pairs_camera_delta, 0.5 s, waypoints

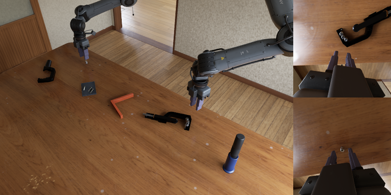R -395 -263 1568, 1 75 66, -73 -45 52, 40. L 230 35 1160, 1 75 66, -59 -53 61, 27. Base. Camera 1664, 0 -75 -66

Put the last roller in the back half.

R: position x=+0 y=+3 z=+2 rotation rx=+0.1 ry=-0.1 rz=+0.1 | L: position x=+0 y=+0 z=+0 | base forward=+0 left=+0 turn_left=+0.0
